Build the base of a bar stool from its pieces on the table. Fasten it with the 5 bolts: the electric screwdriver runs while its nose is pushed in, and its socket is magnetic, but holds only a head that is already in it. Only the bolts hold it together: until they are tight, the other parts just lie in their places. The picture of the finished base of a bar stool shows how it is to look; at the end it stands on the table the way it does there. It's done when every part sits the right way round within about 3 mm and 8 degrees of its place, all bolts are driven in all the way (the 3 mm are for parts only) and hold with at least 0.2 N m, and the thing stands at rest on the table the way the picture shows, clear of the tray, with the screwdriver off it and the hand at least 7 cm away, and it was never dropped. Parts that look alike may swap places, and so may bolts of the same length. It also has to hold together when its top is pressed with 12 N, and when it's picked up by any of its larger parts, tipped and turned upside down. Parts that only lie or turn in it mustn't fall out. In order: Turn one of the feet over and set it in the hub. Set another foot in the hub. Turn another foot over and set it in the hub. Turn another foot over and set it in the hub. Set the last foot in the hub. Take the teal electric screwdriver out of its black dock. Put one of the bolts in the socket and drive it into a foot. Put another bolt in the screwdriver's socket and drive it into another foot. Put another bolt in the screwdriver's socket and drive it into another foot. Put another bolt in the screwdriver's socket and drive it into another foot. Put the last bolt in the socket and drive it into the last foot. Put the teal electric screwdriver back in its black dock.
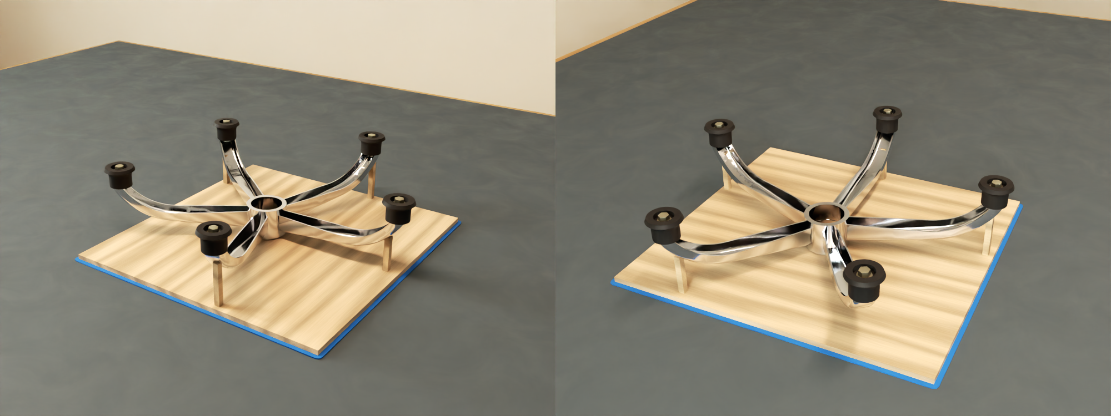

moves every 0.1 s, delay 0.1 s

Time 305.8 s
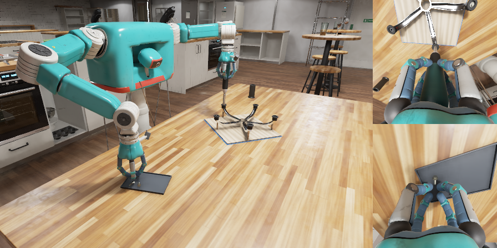C524 R453619415500600500526500403016t500485623i514500623m500515623r485500623e391529422 L549569554502600498459499409025t500516622i515500622m500478622r478500622e553514628

Lt498484491i479495486m492532479r532495480
L499504501t498484491i479495487m492532479r531495481
Lt498484491i479495487m492532479r531495481
L500504501t498484491i478495487m492532480r531495481
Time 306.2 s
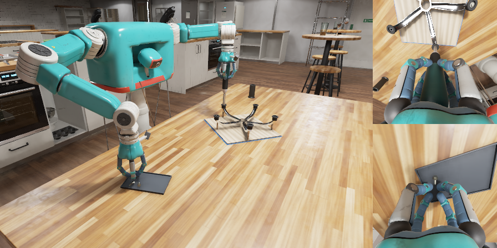C524 R453619415500600500526500403016t500485623i514500623m500515623r485500623e391529422 L549569554502600498459499409025t500516622i516500622m500478622r477500622e553514628

Lt498484491i478495487m492532480r531495481
Lt498484491i479495487m492532480r531495481
Lt498484491i478495487m492532480r531495481
Lt498484491i478495487m492532480r531495481e501536500
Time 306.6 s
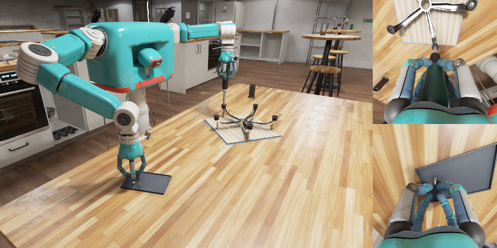C524 R453619415500600500526500403016t500485623i514500623m500515623r485500623e391529422 L549569554502600498459499409025t500516622i516500622m500478622r477500622e553514628

Lt498484491i478495487m492532480r531495481
L501503502500498500500t498484491i478495486m492532479r532495480
L500502502500496500500t500479486i472500480m500531481r531500481
L500501502500495500500
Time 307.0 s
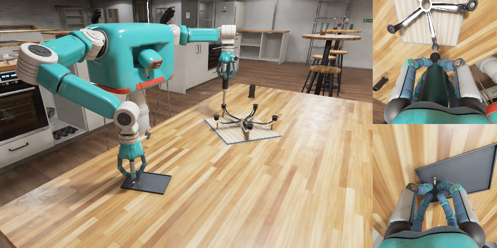C524 R453619415500600500526500403016t500485623i514500623m500515623r485500623e391529422 L549569554502600498460499408025t500516622i516500622m500478622r477500622e554523627

L500500502500494500500
L500499502500495500500t500479487
L500497502
L500496501
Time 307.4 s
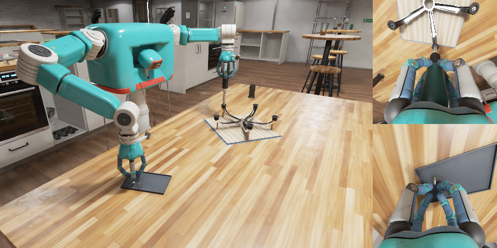C524 R453619415500600500526500403016t500485623i514500623m500515623r485500623e391529422 L549568555502600498467498406025t500516622i515500622m500478622r477500622e554522628

L499495501
L499494501
L499494501
hold
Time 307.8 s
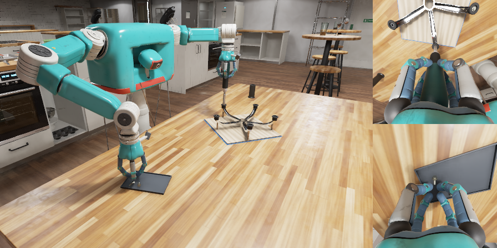C524 R453619415500600500526500403016t500485623i514500623m500515623r485500623e391529422 L549567555502600498467498406025t500516622i515500622m500478623r477500622e554522628

Lm500532480
hold
hold
L499491500
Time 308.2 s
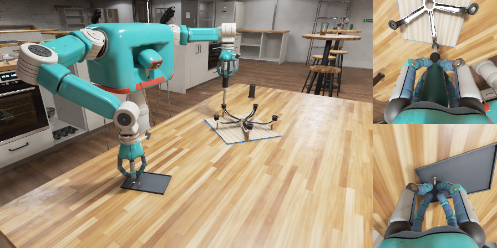C524 R453619415500600500526500403016t500485623i514500623m500515623r485500623e391529422 L549567555502600498467498406025t500516622i515500622m500478623r477500622e554522628

L499482500
L499477500i472500481
L499477501
L499484501
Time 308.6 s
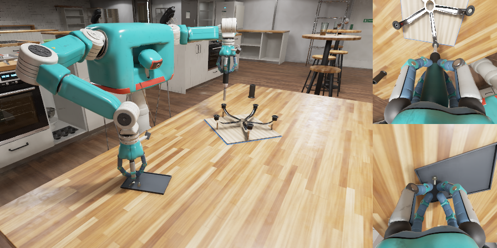C524 R453619415500600500526500403016t500485623i514500623m500515623r485500623e391529422 L549560555502600498467499406025t500516622i515500622m500478623r477500622e554519627

L499492501
L499496501
hold
hold
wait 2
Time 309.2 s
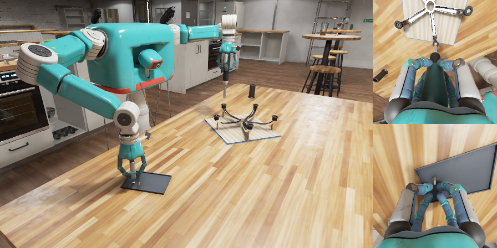C524 R453619415500600500526500403016t500485623i514500623m500515623r485500623e391529422 L549558555502600498467499406025t500516622i515500622m500478623r477500622e554517627

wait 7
Lm499532480
Lm499532480
Lt500480487m499532480
Lm499532480
Lm499532480
Lm499532480
Lm499532480
Lm499532480
Lm499532480
Li473499481m499532480
Li473499481m499532480
Li473499481m499532480
Li473499481m499532480
Li473499481m499532480
Li473499481m499532480
Li473499481m499532480
Li473499481m499532479r532499480
Li473499481m499532479r532499480
Li473499481m499532479r532499480
Li473499481m499532479r532499480
Li473499481m499532479r532499480
Li473499481m499532479r532499480
Li473499481m499532479r532499480
Li473499481m499532479r532499480
Li473499481m499532479r532499480
Li473499481m499532479r532499480
Li473499481m499532479r532499480
Li473499481m499532479r532499480
Li473499481m499532479r532499480
Li473499481m499532479r532499480
Li473499481m499532479r532499480
Li473499481m499532479r532499480
Lt500480488i473499481m499532479r532499480
Li473499481m499532479r532499480
Li473499481m499532479r532499480
Li473499481m499532479r532499480
Li473499481m499532479r532499480
Li473499481m499532479r532499480
Li473499481m499532479r532499480
Li473499481m498532479r532499480
Li473499481m498532479r532499480
Li473499481m498532479r532499480
Li473499481m498532479r532499480
Li473499481m498532479r532499480
Li473499481m498532479r532499480
R499498501500499500500 Li473499481m498532479r532499480
R500498503500498500500 Li473499481m498532479r532499480
R501499504500496500500 Li473499481m498532479r532499480
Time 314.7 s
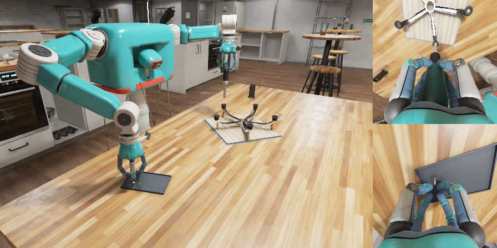C524 R453619415500600500526500404016t500485623i514500623m500515623r485500623e391529422 L549558555502600498467499406025t500516622i515500622m500478623r477500622e554517627

R502500505500494500500 Li473499481m498532479r532499480
R502500505500494500500 Li473499481m498532479r532499480
R502499505500494500500 Li473499481m498532479r532499480
R502499505500494500500 Li473499481m498532479r532499480
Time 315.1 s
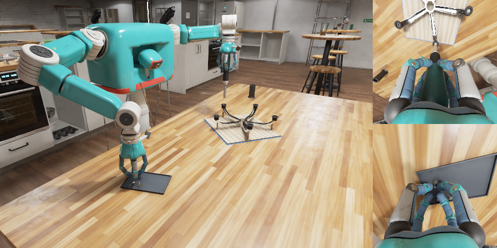C524 R454620417499600500533500406016t500485623i514500623m500515623r485500623e392530422 L549558555502600498467499406025t500516622i515500622m500478623r477500622e554517627

R502500504500494500500 Li473499481m498532479r532499480
R501500504500494500500 Li473499481m498532479r532499480
R501500505500494500500 Li473498481m498532479r532498480
R501500505500495499500 Li473498481m498532479r532498480
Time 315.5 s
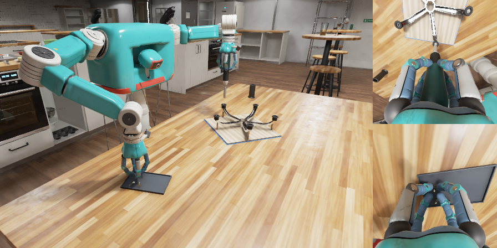C524 R455621419499600500541500409016t500485623i514500623m500515623r485500623e393531422 L549558555502600498467499406025t500516622i515500622m500478623r477500622e554517627

R501499504500495499500 Li473498481m498532479r532498480
R500500502 Li473498482m498532479r532498480
R500502501500499500500 Li473498482m498532479r532498480
R499504501 Li473498481m498532479r532498480
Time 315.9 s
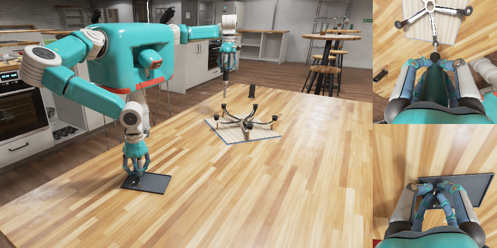C524 R456621421500600500548500412016t500485623i514500623m500515623r485500623e393531422 L549558555502600498467499406025t500516622i515500622m500478623r477500622e554517627

R499504501 Li473498481m498532479r532498480
R499503500 Li473498482m498532479r532498480
R499499500 Li473498482m498532479r532498480
Ri501500500 Li473498482m498533479r532498480
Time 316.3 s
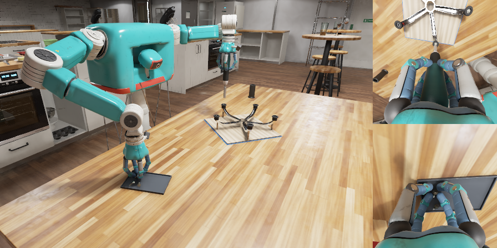C524 R456623421500600500548500412016t500485623i514500623m500514623r485500623e394532422 L549558555502600498467499406025t500516622i515500622m500478623r477500622e554517627

Li473498482m498533479r532498480
Li473498482m498533479r532498480
Li473498482m498532479r532498480
Li473498482m498533479r532498480
Li473498482m498533479r532498480
Li473498482m498533479r532498480
Li473498482m498533479r532498480
Li473498482m498533479r532498480
Li473498482m498533479r532498480
Li473498482m498533479r532498480
Li473498482m498533479r532498480
Li473498482m498533479r532498480
Li473498482m498533479r532498480
Rt500505500i495500500m500496500r504500500 Li473498482m498533479r532498480
Rm500495500 Li473498482m498533479r532498480
Rt500505500r505500500 Li473498482m498533479r532498480
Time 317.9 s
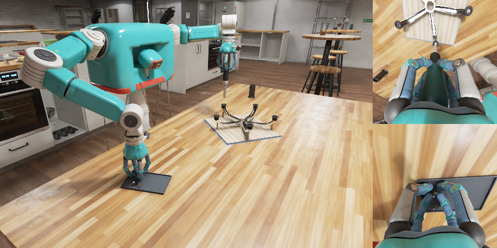C524 R456623421500600500548500412015t500486623i514500623m500514623r486500623e394532422 L549558555502600498467499406025t500516622i515500622m500478623r477500622e554517627

Rt500505500i495500500m500495500r505500500 Li473498482m498533479r532498480
Rt500500499i499500500m500500499r503500500 Li473498482m498533479r532498480
Rt500504498i495500497m500494497r505500497 Lt499481489i473498482m498533479r532498480
Rt500504497i494500496m500493496r506500496 Li473498482m498533479r532498480
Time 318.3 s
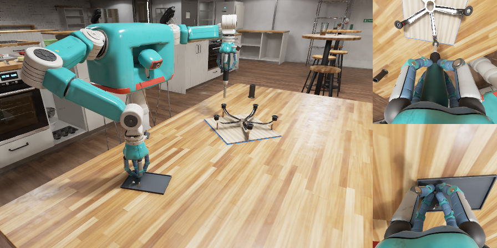C524 R456623421500600500548500412008t500490624i510500624m500511624r489500624e394532422 L549558555502600498467499406025t500516622i515500622m500478623r477500622e554517627

Li473498482m498533479r532498480
Rm500494497r505500497 Li473498482m498533479r532498480
Li473498482m498533479r532498480
Li473498482m497533479r532498480
